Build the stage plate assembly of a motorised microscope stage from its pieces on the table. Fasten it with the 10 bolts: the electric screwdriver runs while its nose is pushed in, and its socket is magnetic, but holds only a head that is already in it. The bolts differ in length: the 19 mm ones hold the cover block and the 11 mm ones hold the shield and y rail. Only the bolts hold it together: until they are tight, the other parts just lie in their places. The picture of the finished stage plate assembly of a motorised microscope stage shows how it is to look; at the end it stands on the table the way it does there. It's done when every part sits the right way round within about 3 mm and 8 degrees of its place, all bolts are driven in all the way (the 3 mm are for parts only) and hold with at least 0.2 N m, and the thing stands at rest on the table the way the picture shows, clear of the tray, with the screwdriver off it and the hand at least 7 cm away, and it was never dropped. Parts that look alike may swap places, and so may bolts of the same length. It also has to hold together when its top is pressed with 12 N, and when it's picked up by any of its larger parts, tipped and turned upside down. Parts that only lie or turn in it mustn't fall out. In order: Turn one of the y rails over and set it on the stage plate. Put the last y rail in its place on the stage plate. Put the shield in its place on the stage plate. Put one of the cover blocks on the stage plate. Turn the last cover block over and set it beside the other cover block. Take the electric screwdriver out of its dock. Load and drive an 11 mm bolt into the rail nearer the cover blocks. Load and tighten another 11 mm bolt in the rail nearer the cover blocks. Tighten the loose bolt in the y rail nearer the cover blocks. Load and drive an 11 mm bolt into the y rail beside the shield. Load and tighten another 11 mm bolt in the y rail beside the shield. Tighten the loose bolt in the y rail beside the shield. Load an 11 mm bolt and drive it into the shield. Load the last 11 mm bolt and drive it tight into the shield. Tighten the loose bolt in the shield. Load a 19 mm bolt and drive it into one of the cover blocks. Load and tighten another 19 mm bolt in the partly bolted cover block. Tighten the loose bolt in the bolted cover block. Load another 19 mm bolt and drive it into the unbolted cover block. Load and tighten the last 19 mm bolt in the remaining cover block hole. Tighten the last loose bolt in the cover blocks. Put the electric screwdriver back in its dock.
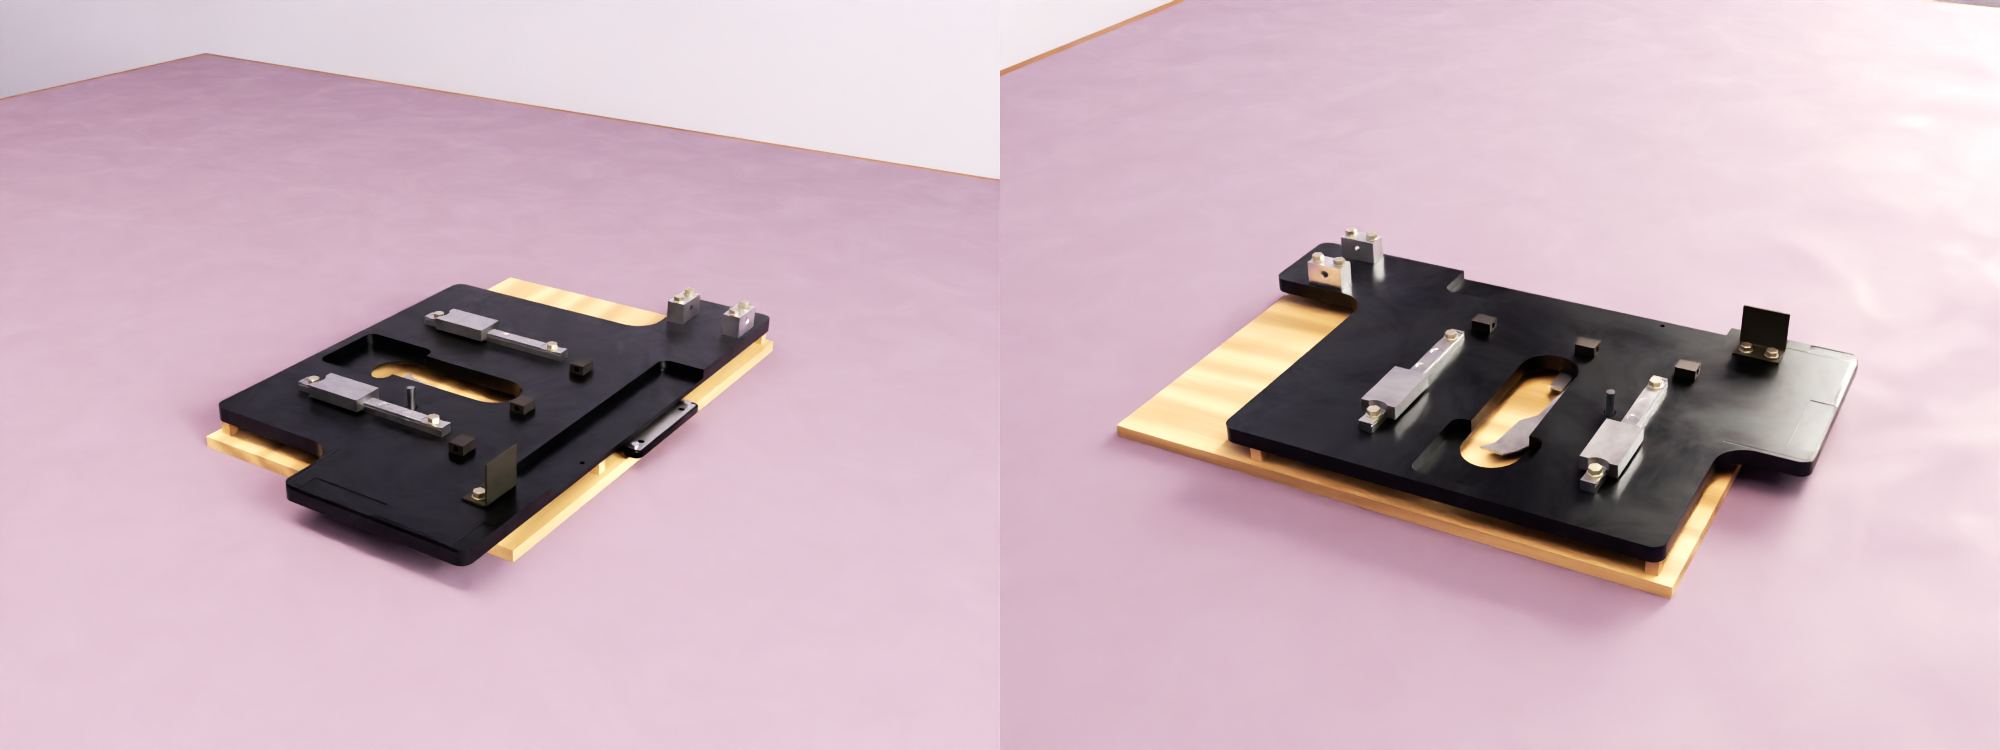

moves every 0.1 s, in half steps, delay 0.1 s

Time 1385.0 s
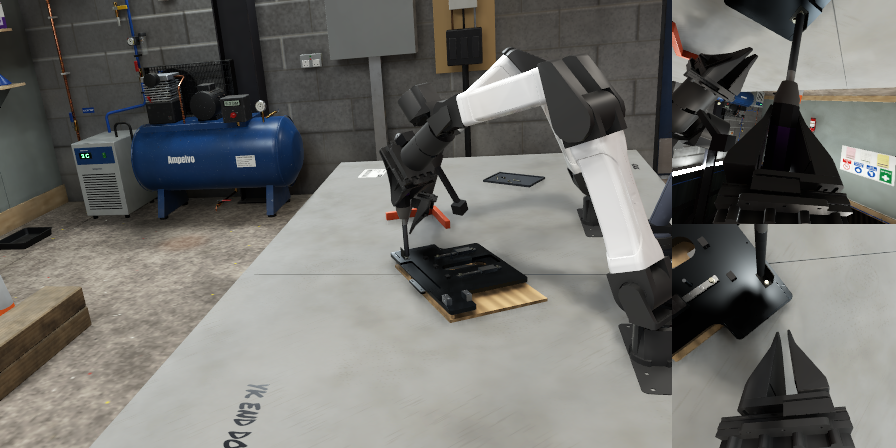C519 R526624587464580452407476529011 L523598569451560563425507435030

hold
hold
hold
hold
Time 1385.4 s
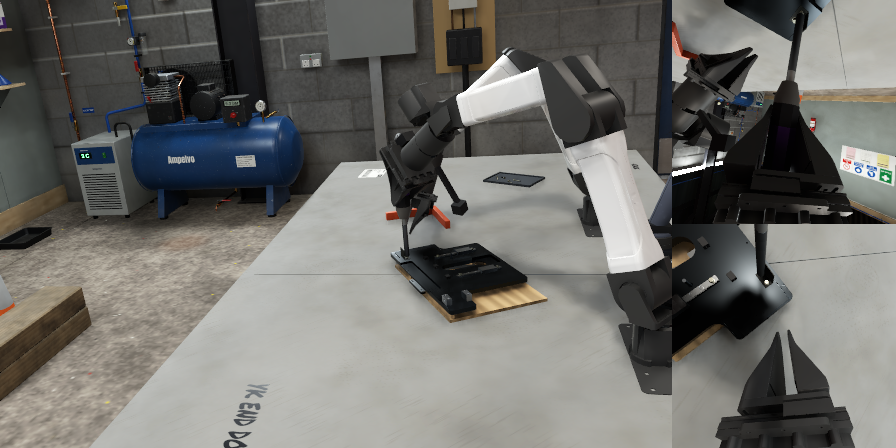C519 R526624587464580452407477529011 L523598569451560563425507435030

hold
hold
hold
hold
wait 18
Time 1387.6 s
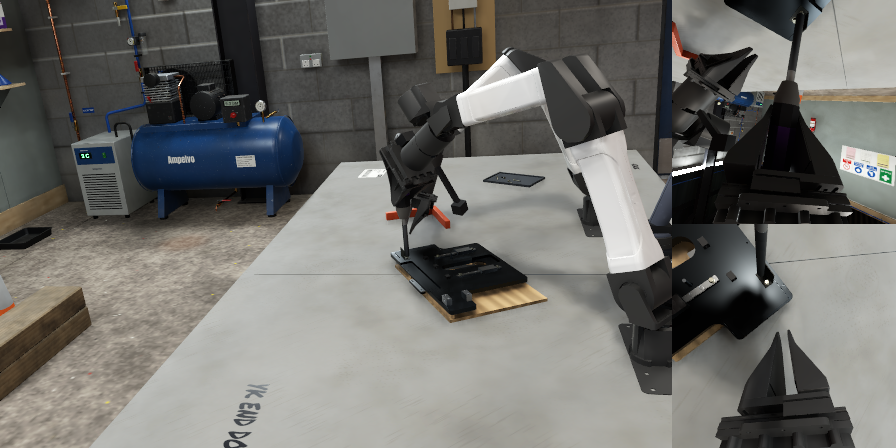C519 R526624587464580452407477529011 L523598569451560563425507435030

hold
hold
hold
hold
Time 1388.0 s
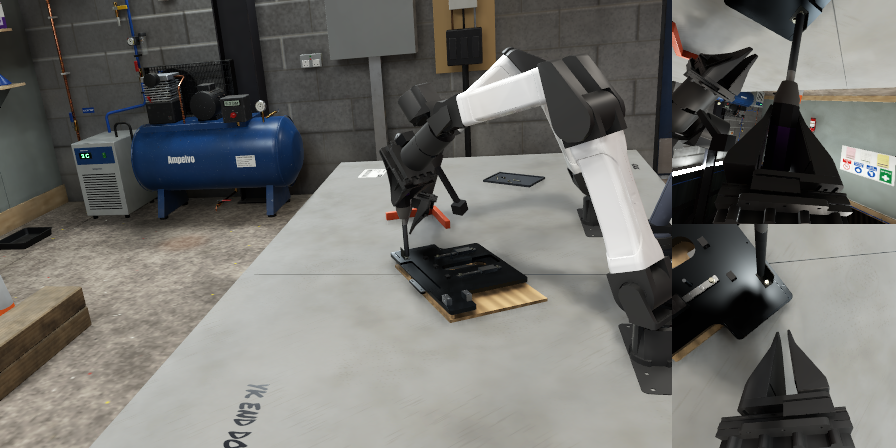C519 R526624587464580452407477529011 L523598569451560563425507435030

hold
hold
R497508505502502499500 L486484517
R499476517499500504500 L493500506502500501500
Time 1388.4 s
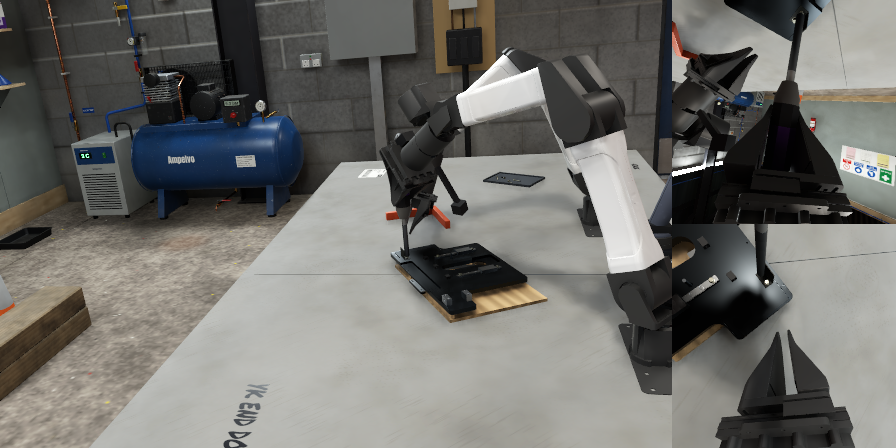C519 R526624587464580452407477529011 L523598569451560563425507435030

R502444533498498509500 L502524493494500495500
R510426562500498513500 L515564479483500486500
R518416593503498511505 L527602465473500479500
R516438623514498512500 L536628454465500473500
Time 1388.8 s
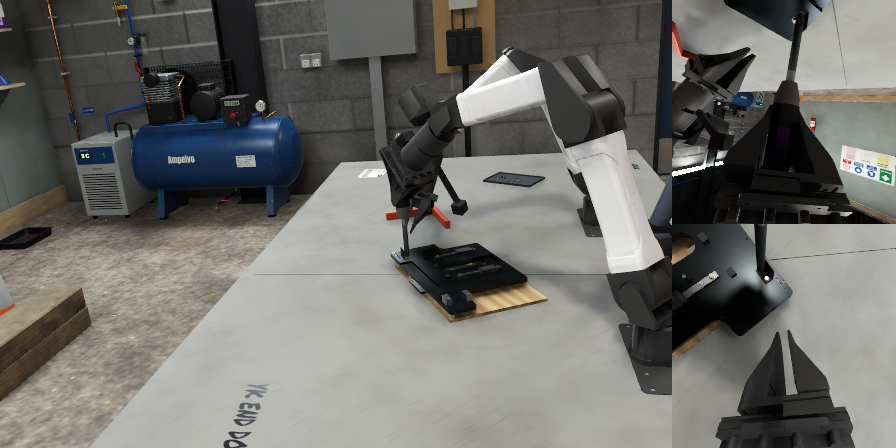C519 R526624590465580452407477530011 L523598569451560563424507435030

R515472642523494508497 L542644446459500468500
R519502647531492505500 L543646443
R525518651536488502500
R531530658540488501500
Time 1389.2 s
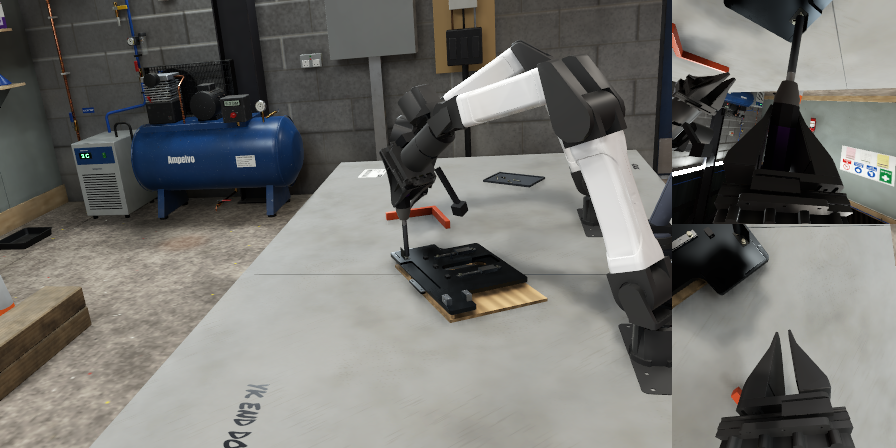C519 R527616609458581458410469530013 L524599569451561563424507435030

R540536659541486496500
R548536661542486494500
R557532660541484492500 L543634443
R564530656541484490500
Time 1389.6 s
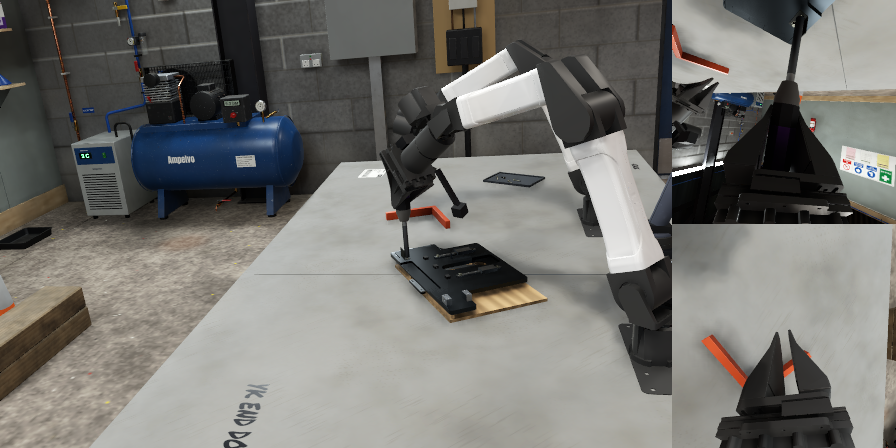C519 R530618631457586471410463524013 L524600569451561563424507435030

R575528651538482488500
R582528647536482487500 L543634441
R589528642535482483500 L545634441
R595524641532480482500
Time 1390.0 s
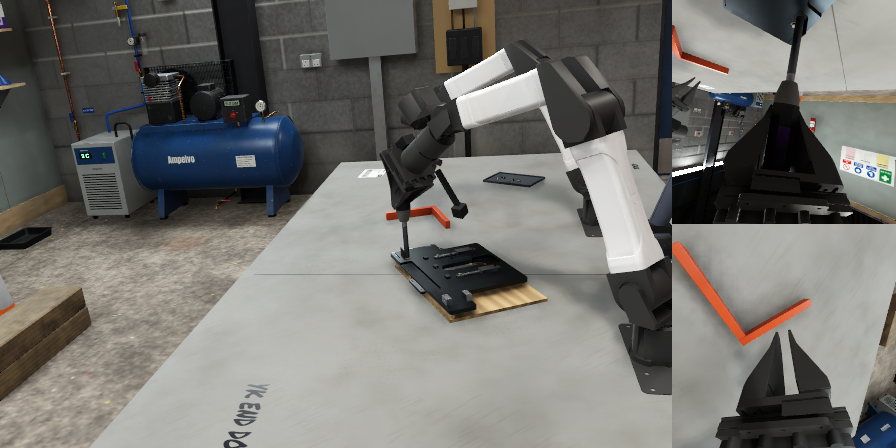C519 R537620653459590486409461514013 L524600569451561563424507435030

R603522640532480480500
R614518637529480479500 L545634442
R623516632526480475500
R631516623524480474500
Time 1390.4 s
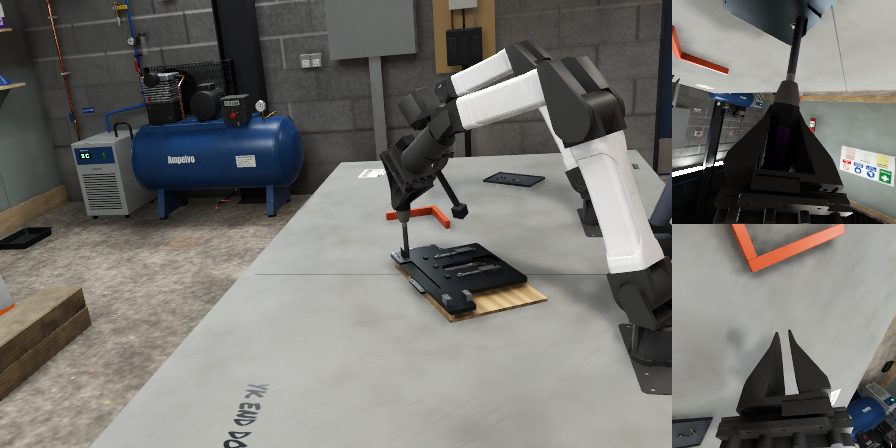C519 R549621673464593497407464505013 L524600569451561563424507435030

R633516615521480473500
R636518605519478471500 L545634441
R640518598516478470500
R645516592514478469500
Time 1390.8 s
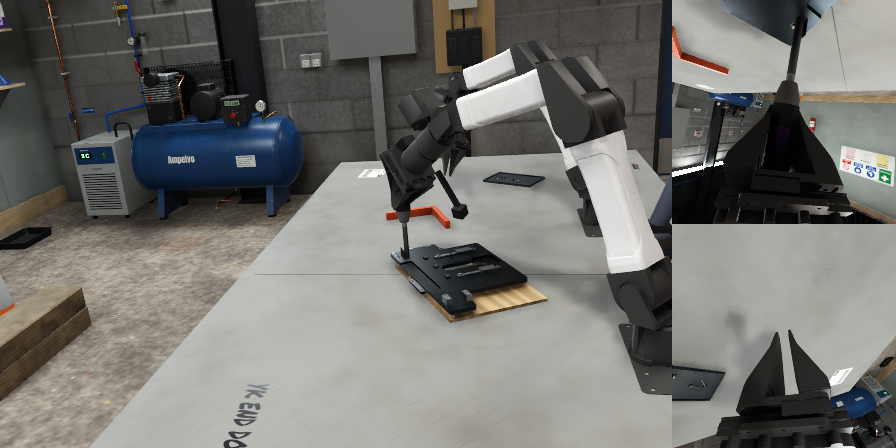C519 R565621691471596507404472497013 L524600569451561563424507435030

R649514587511478467500 L543634441459500468500
R655510577509478468500
R654506568507478469500
R649508557503478470500
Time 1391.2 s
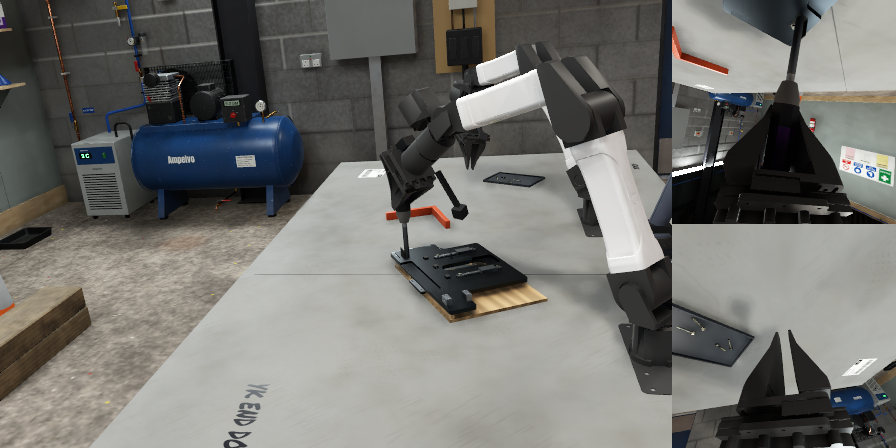C519 R584622705481597513402483489013 L524601569451561563425507435030

R637516546501480470500
R608540534499482475500
R581566519496484480500
R552578507493488485500
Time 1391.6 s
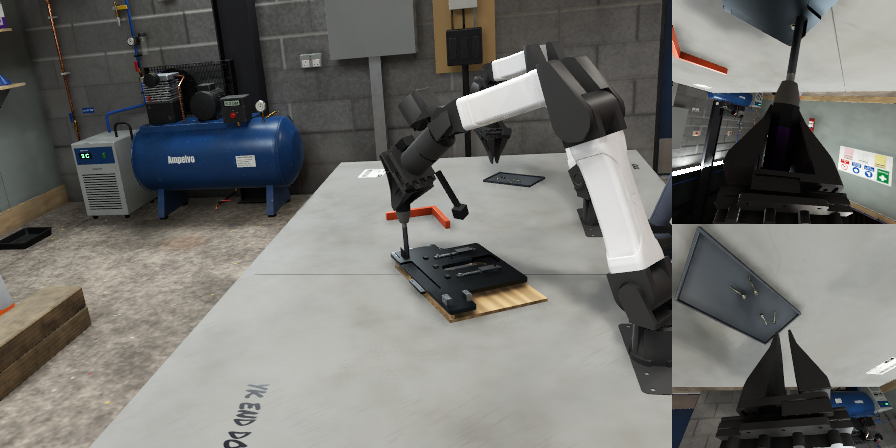C519 R603621713491598516402494483013 L524601569451561563425507434030

R534582500
R520576498
R511560503
R509544508
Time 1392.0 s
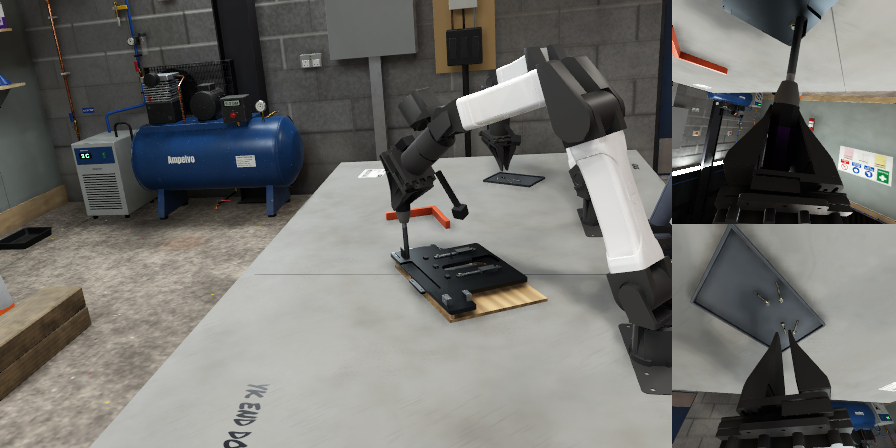C519 R608629713495599513402498480013 L524601569451561563425507434030

L542624446462502472500
R508528506 L529578466476502482500
L513526488489502493500
L501484502503502503500
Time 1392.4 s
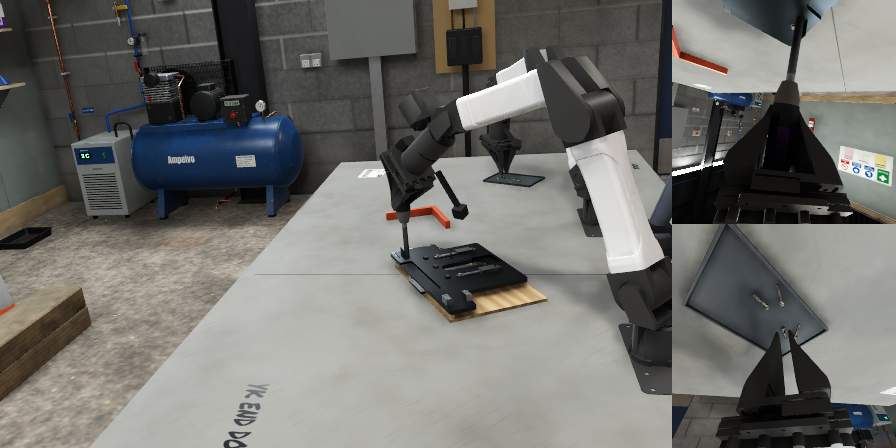C519 R608631714495599515402498479013 L524601569451561563425507434030

L489450514511502509500
L488448516512502511500
L488452516512502511500
hold
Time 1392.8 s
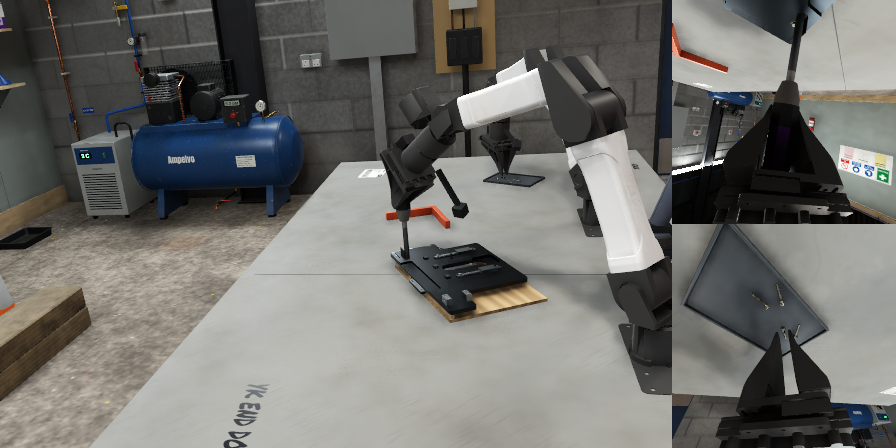C519 R608631714495599515402498479013 L523599569450559563425507434030

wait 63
R508524500497500497500
R506524498498502499500
R502516501502504499500
R502500506506504500500
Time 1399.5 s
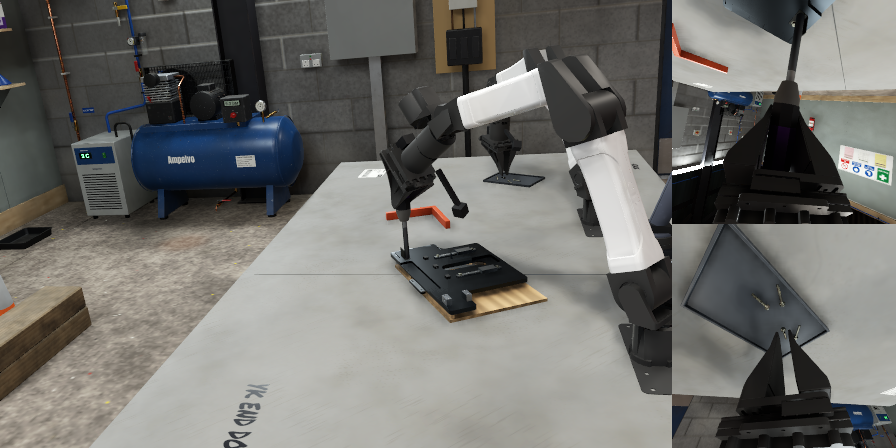C519 R608631714495599515402498479013 L523599569450559563425507434030

R500490508509504502500
R499486511511502501500
R497484511
hold
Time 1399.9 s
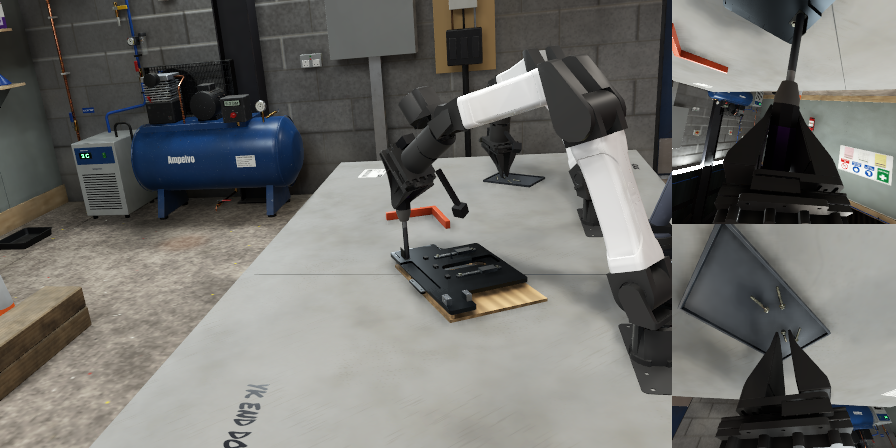C519 R608632714495599515402498479013 L523599569450559563425507434030

hold
R500482506
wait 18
R501494504504502499500
R502512499498500499500
R501522498494500500500
R501526498493500498496
R501528496
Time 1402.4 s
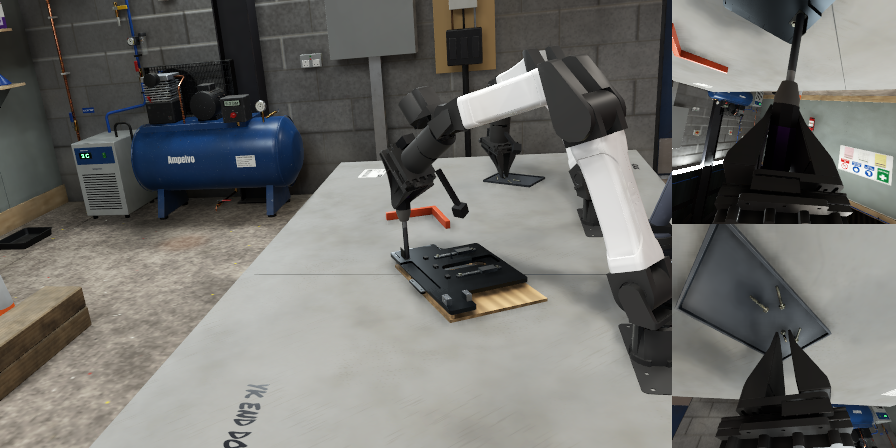C519 R608633714494599516402498479013 L523599569450559563425507434030

R501526496493500498497
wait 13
R502510499498502499500
R501474504502512499500
R502446506506522500500
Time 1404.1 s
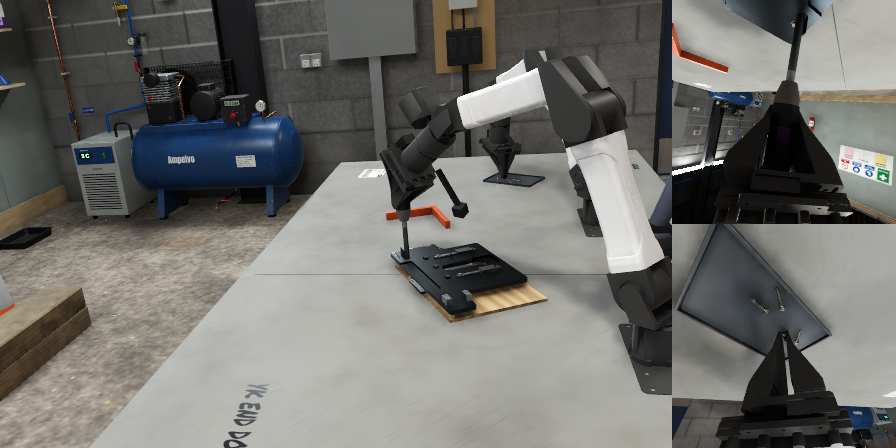C519 R608634714495599515402498479006 L523599569450559563425507434030

R504442505506538500500
R504444505506552500500
R505452503504562501500
R506458500504568501500
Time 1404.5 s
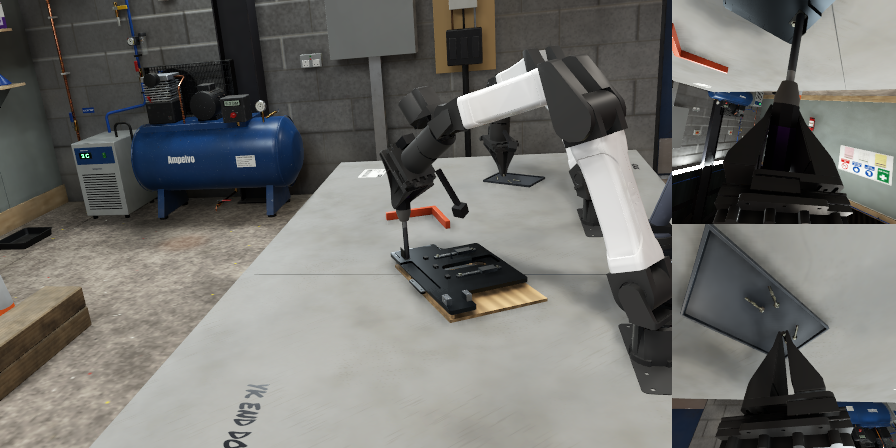C519 R608631714496599515400498491006 L523599569450559563425507434030

R506464500504572499500
R506468500504572499500
R507474496501572498500
R510478493499572496500
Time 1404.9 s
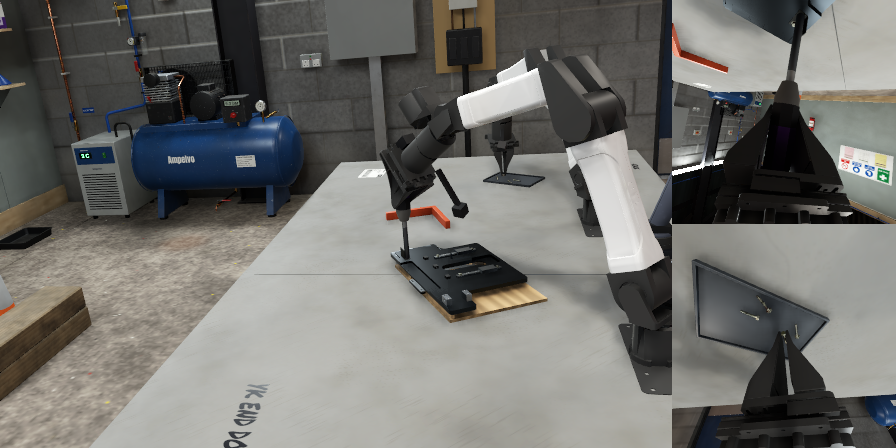C519 R607631713501599514402498519006 L523599569450559563425507434030

R512480492501574496500
R513480496501574496500
R515480500503574495500
R515478502503572497500
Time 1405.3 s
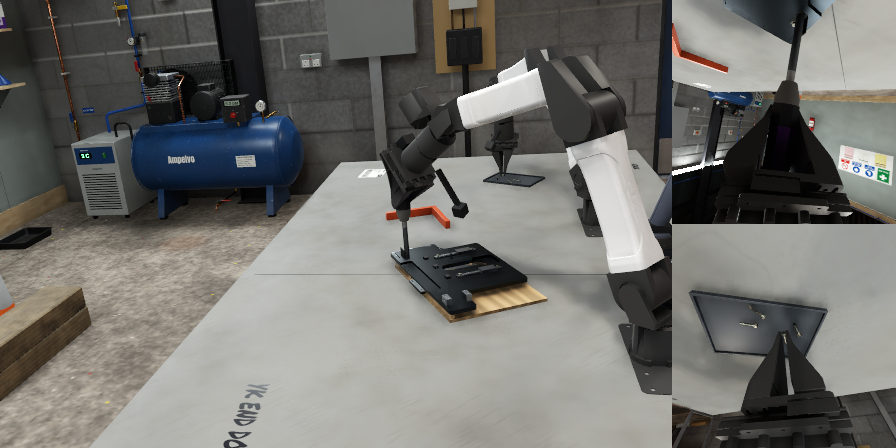C519 R607631712505599512411499546006 L523599569450559563425507434030

R516476506505572496500
R517476507507572496500
R516478506507568494500
R518488503505560494500
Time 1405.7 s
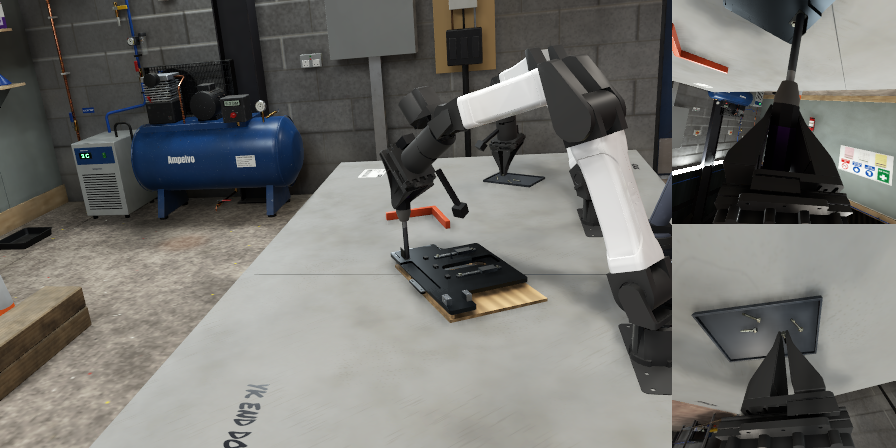C519 R608631713509599510428500569006 L523599569450559563425507434030

R517512501500548494500
R516532499498536494500
R516536497496524495500
R512536498
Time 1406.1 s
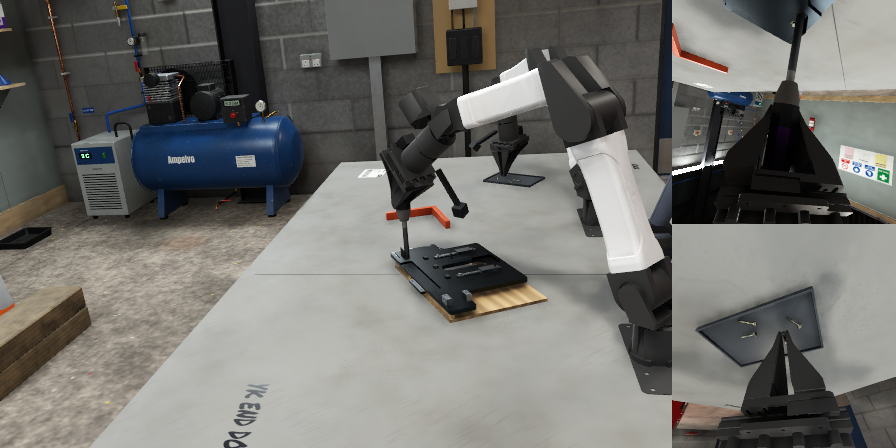C519 R609632714512599508443500582006 L523599569450559563425507434030

R509532502
R508530506
hold
hold
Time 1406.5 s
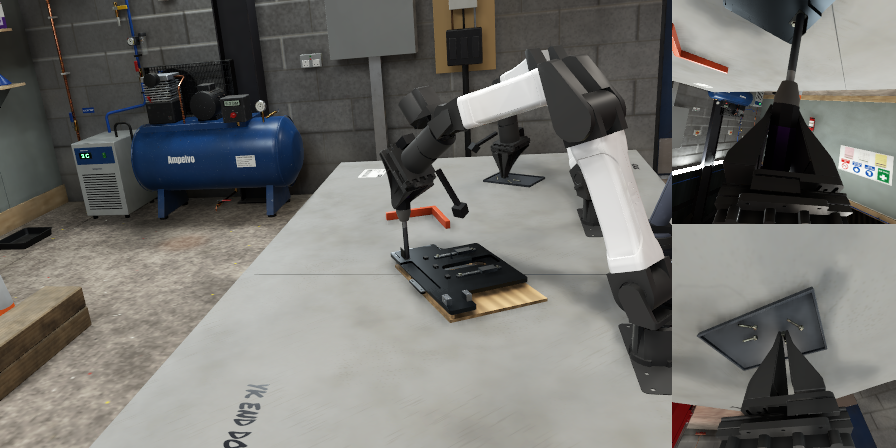C519 R609633714512599508446500584006 L523599569450559563425507434030

hold
hold
R510528497
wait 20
R508526498
R503524497495502497500
R499522496493500498500
R499524496
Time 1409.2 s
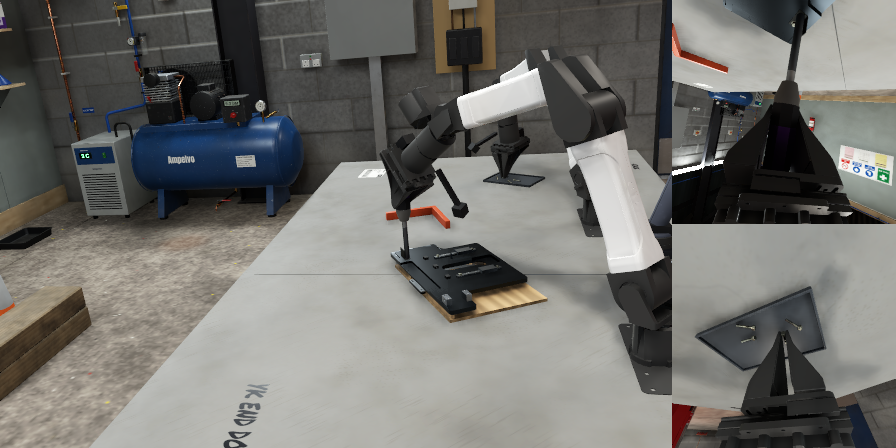C519 R609633714512599508446500584006 L523599569450559563425507434030

R499524496493500498503
hold
hold
R501522498
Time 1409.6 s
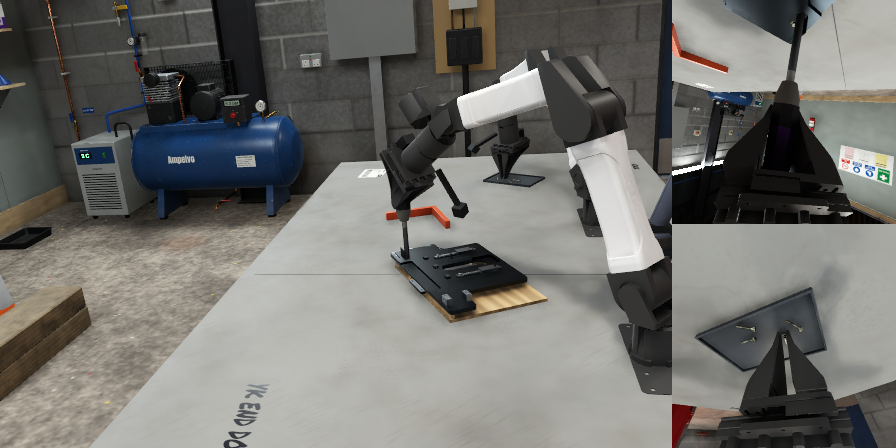C519 R608634714512599508446500584008 L523599569450559563425507434030

hold
hold
R501522498496500499505
hold
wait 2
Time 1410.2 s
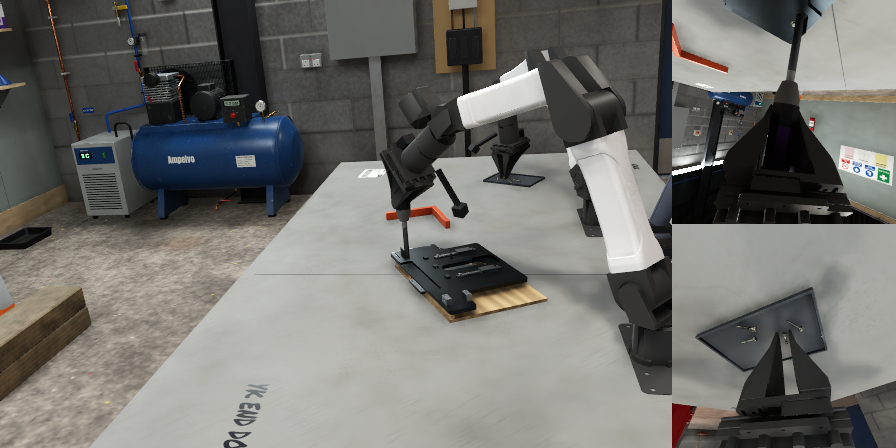C519 R609634714512599508446500584013 L523599569450559563425507434030

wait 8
R498500501498500501497
R495452504502500506500
R497436505500498513500
R504458507487500521500
R511484507479502527500
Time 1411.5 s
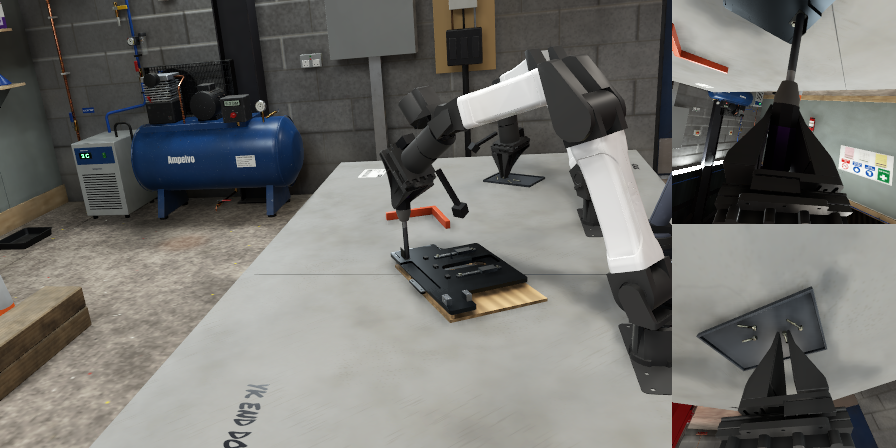C519 R608632714512599508446500584010 L523599569450559563425507434030

R516512499475502526500
R515536487471500521500
hold
hold
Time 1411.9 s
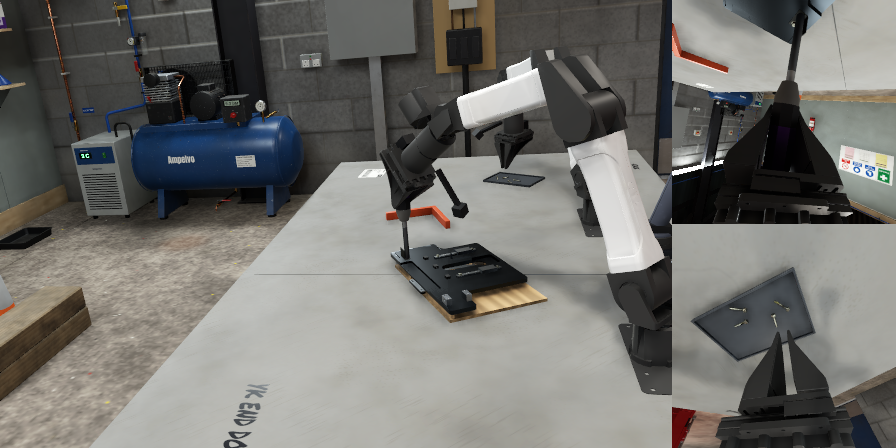C519 R611628718502600504448497586010 L523599569450559563425507434030

hold
hold
hold
hold
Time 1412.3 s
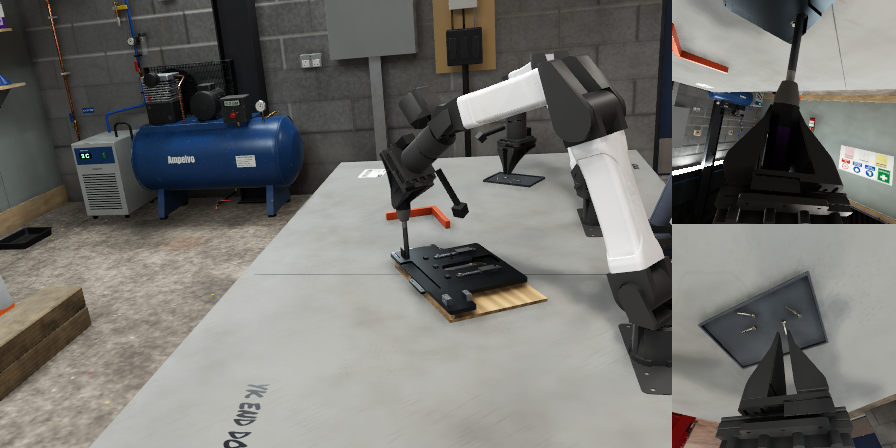C519 R611631715499600498448501585010 L523599569450559563425507434030

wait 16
R494496502502500501500
R493486504508502500500
R493486506510502499500
hold
R495488506
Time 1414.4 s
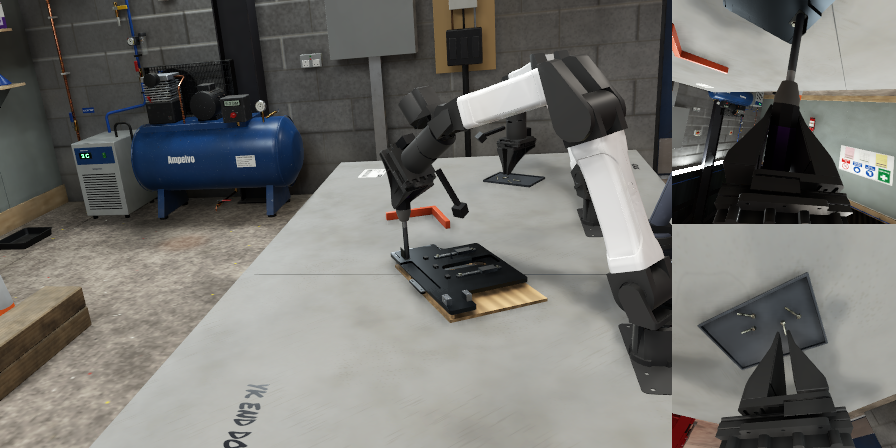C519 R610631715499600498447501585010 L523599569450559563425507434030

R495484510510502499500
R495482510
R492482509
R494482508510502499500
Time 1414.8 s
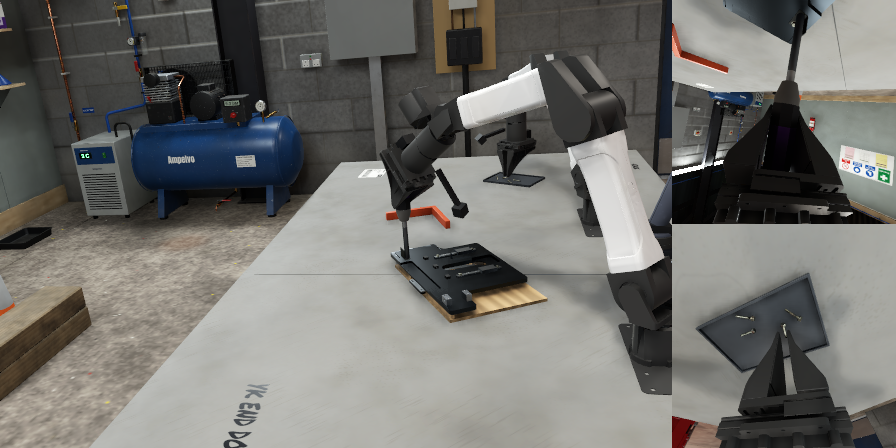C519 R610632715499600498448501585010 L523599569450559563425507434030

R493482506
hold
hold
hold
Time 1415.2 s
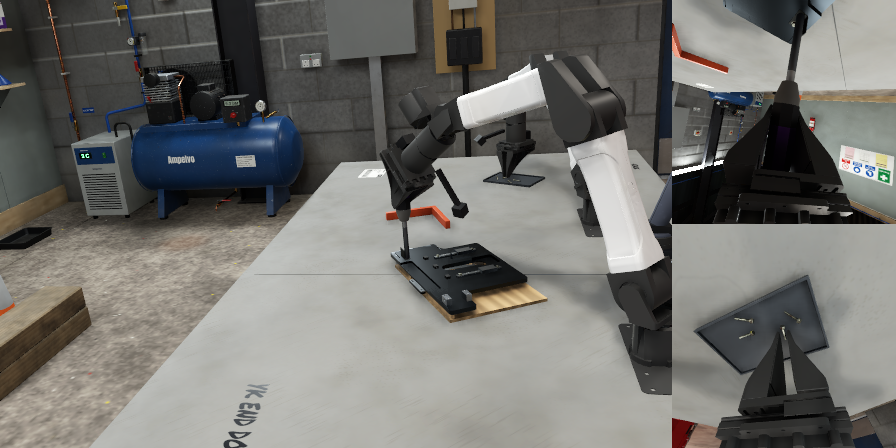C519 R610633715499600499448500585010 L523599569450559563425507434030

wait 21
R497490503504502499500
R498514499498500499500
R499528496494500500500
R500532494491500498500
R500534494491500498497
hold
R498528494
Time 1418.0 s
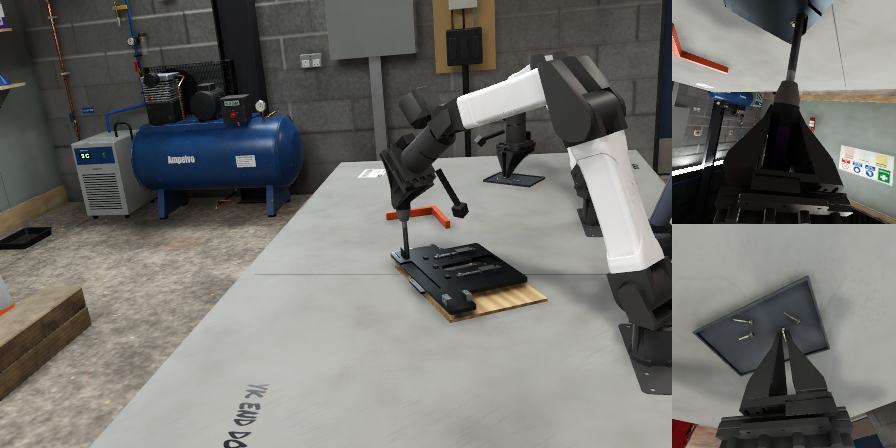C519 R610634716498600498448501586004 L523599569450559563425507434030

R500528492493500498497
hold
hold
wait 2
R500528492493500498505
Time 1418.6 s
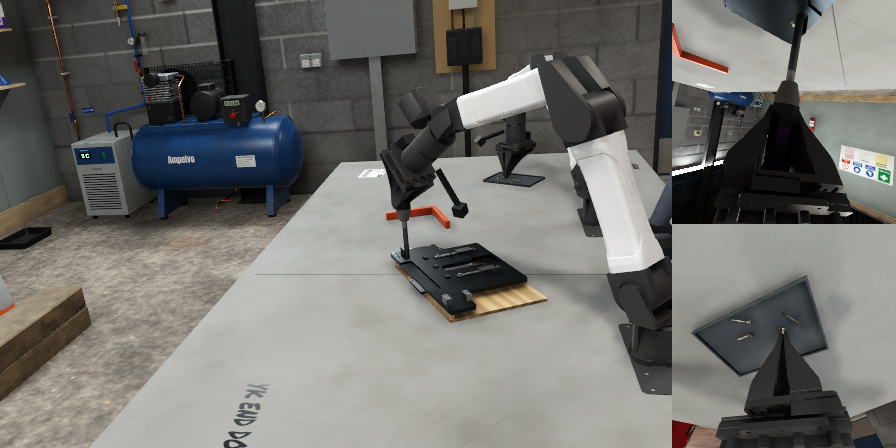C519 R610634716498600498448501586001 L523599569450559563425507434030

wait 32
R500518494 L489448514
R499476498500500500500 L489412512517500514500
R496428501507500502500 L492368509522500516500
R472398492509498508500 L500332508525498515500
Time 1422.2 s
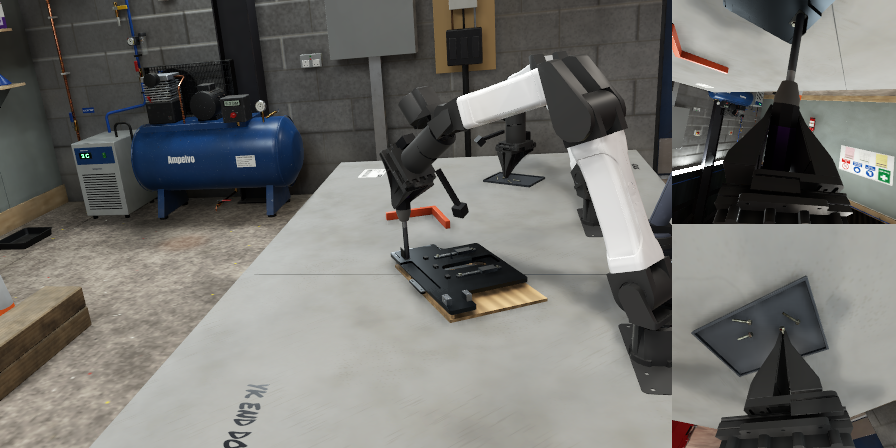C519 R609634716498600498448501586002 L523598569450559563425507434030

R445378477511496516500 L512298511530494516500
R410376452509492522500 L537290524546492513500
R381386425506488527500 L567300534559488509500
R365400407502486533500 L594312541570488504500
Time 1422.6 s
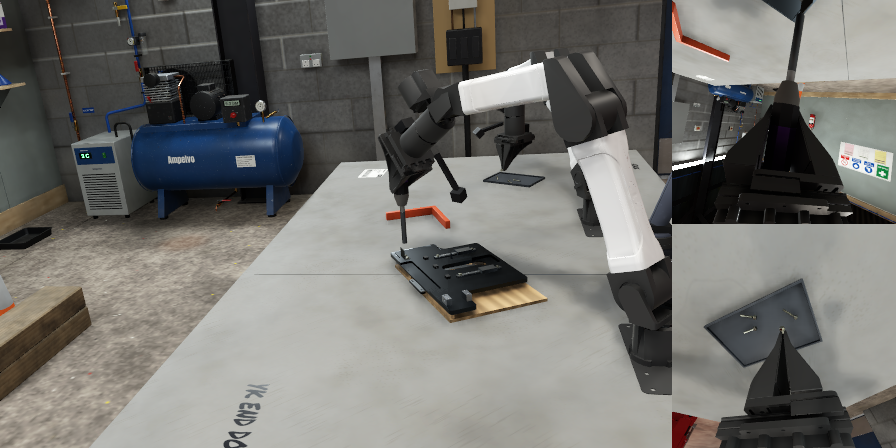C519 R606625714496600500447498585002 L523587570449556565425509434030

R366418388495484533500 L608320545579488499500
R376426381491486532500 L607326543586488493500
R388422377491486532500 L601324536589488490500
R395416373491486534500 L595318526594488486500
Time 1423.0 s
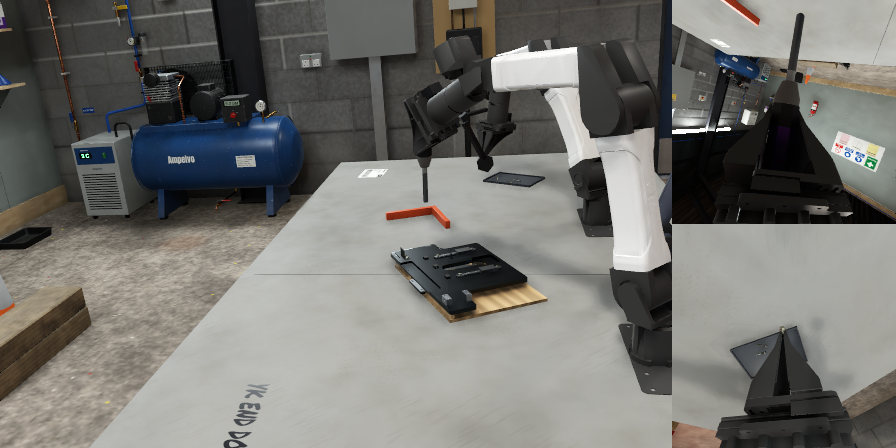C519 R588614701484599500440490579002 L539570575448541575427525436030

R400412369491486534500 L596310515596490486500
R407414363490486534500 L593310503595494484500
R414420359488486535500 L587318499592496485500
R422428352485484534500 L569360515579496485500
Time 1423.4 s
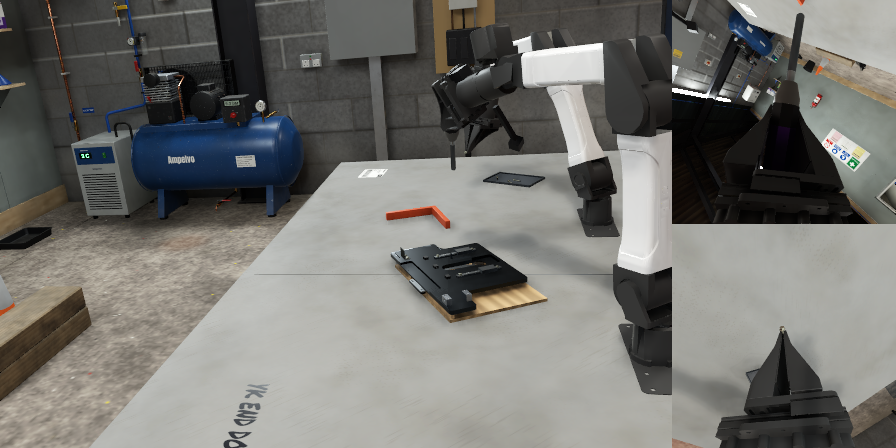C519 R575605684472596495435485574002 L553558578449524583432548444030

R433432347485484534500 L548410536562496485500
R445432345483484534500 L528448546
R457430344483482534500 L513472544
R469432342481482533500 L501480539
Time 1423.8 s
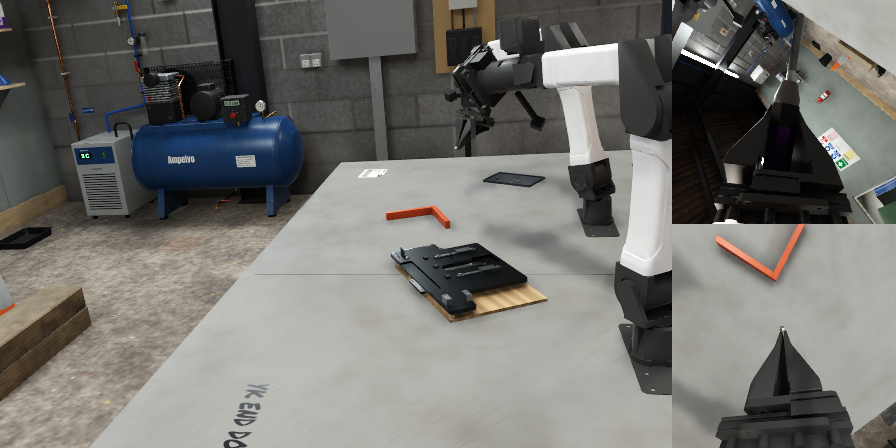C519 R566597663462591485430482569002 L563549581451509587436564457030

R475438342478480532500 L497480530525494499500
R483444340476480530500
R489448340473478529500 L498458513
R498454348473480529500
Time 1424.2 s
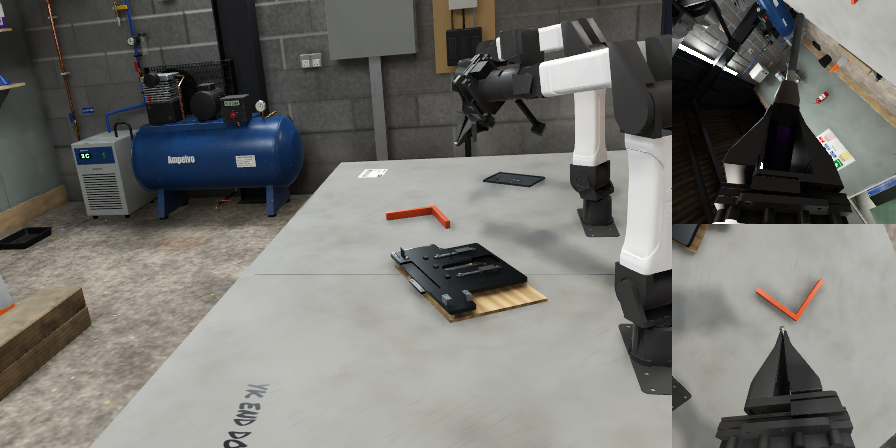C519 R563590642454585474425478562002 L564553585451509586438566458030

R505458358475480526500
R511462376476482524500
R511466392477484520500
R511472411480488516500
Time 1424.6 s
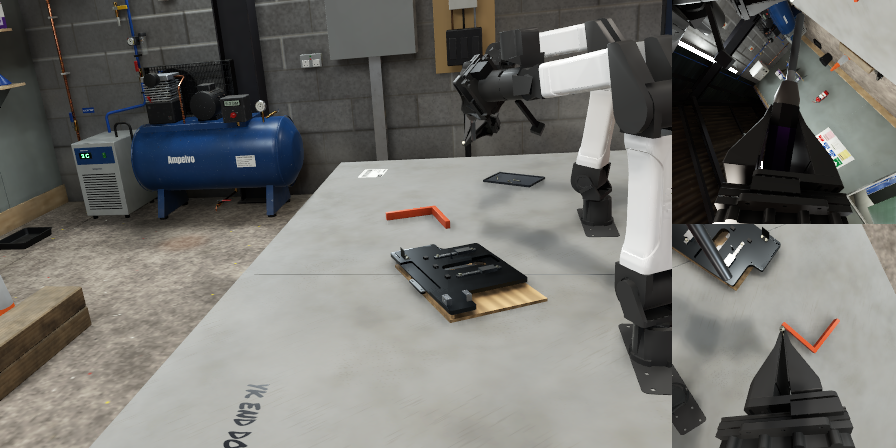C519 R564585621450577460420477556002 L564552585450508586438567458030

R512476428483490513500
R511480447484494511500
R507484462488496510500
R503486474
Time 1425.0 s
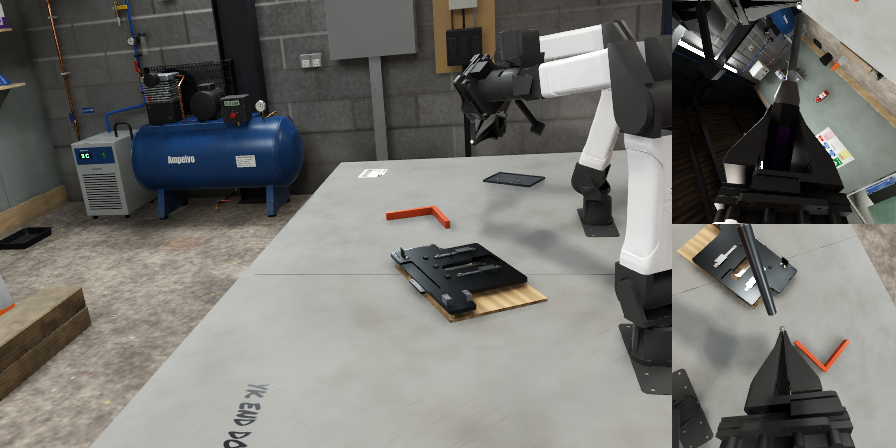C519 R567583610449571452418477552002 L564552585450507586438567459030

R499490484493498506500
R498492488
hold
hold
